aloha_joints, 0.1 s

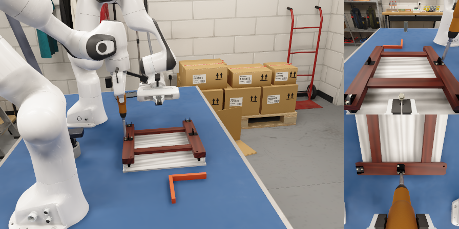R joints 10 -32 54 153 31 52 39, 242 -13 243, 3 0 -100, 0 -100 0, 35. L joints -31 13 30 155 84 71 15, 397 182 142, 0 -97 -24, -100 0 0, 2. Camera 319 -1138 618, 9 92 -38, 99 -11 -3
[-0.538, 0.227, 0.522, 2.703, 1.458, 1.232, 0.261, 0.02, 0.181, -0.558, 0.938, 2.666, 0.547, 0.899, 0.680, 0.44]

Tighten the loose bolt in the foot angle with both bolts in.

[-0.538, 0.226, 0.522, 2.703, 1.458, 1.232, 0.261, 0.00, 0.186, -0.559, 0.936, 2.681, 0.551, 0.889, 0.674, 0.00]
